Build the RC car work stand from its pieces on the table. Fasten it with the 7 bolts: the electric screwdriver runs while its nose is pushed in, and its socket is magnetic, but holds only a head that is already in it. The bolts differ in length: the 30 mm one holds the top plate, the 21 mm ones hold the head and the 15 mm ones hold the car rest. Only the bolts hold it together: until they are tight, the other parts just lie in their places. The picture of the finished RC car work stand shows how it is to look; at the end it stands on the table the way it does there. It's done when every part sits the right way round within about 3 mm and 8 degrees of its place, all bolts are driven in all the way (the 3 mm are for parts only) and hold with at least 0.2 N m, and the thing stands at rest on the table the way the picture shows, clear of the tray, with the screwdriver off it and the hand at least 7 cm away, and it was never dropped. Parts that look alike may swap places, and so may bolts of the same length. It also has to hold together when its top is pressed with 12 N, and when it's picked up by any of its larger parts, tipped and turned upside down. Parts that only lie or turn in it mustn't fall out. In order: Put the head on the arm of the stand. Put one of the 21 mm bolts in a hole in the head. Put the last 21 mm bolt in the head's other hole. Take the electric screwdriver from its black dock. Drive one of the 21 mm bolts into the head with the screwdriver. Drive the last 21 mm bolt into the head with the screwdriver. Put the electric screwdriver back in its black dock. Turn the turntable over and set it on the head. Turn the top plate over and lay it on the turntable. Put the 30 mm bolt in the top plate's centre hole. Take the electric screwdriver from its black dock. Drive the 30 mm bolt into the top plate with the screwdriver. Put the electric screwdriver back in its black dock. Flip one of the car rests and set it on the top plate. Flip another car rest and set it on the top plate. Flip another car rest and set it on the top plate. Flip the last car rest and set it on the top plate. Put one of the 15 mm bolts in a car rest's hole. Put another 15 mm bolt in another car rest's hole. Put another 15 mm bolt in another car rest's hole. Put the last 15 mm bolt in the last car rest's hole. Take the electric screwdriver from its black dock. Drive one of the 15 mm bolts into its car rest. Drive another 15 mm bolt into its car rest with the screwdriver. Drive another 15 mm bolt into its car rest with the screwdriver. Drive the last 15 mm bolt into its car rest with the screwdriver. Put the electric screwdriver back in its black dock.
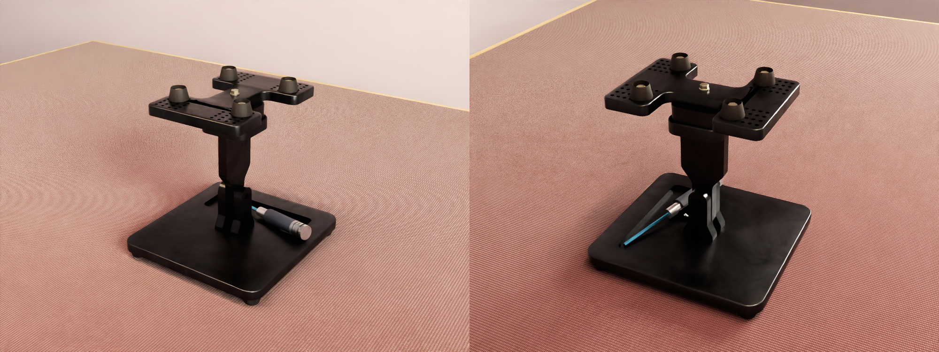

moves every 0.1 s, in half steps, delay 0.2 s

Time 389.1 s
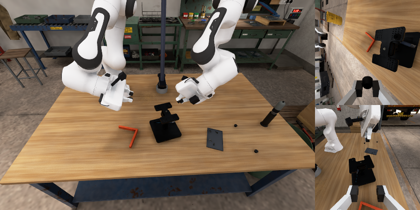C544 R472613379589546505509494401032e449532478 L531622381431572497569567529017e604529479

R395522514443454538500 L495544510487538437500
R397520514448448539500e518506509 L499542509491536442500
R395520514452446539500 L500538506494532449500
R395520514456442540500 L501530504496524463500
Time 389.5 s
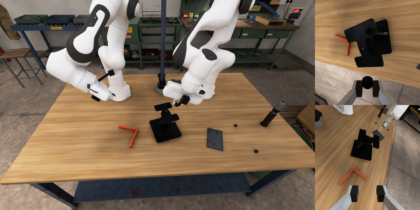C544 R450616382572570504543460419032e453533482 L530631384471596499596529499017e599530475

R396520516461440541500 L500524500499516477500
R396520518465438541500e508504506 L500514500501508489500
R394518519469436540500
R394518519475432540500
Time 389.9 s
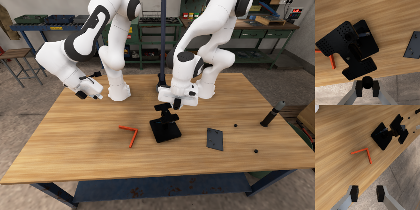C544 R428620385548587503581457460032e455534483 L530637384498600499598501481017e594531470

R394520519480432541500e504502499
R402518516484436539500
R411516513489442535500
R434512510494456527500
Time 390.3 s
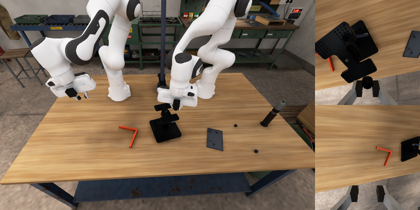C544 R406624389521598502597479512032e455534484 L530638385500600499598500480017e593532469

R456510506498470518500
R476506504497484511500
hold
hold
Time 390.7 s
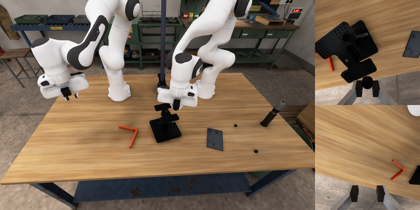C544 R392627391502600500589498545032e454534483 L530638385500600499598500480017e593532469

hold
hold
hold
hold
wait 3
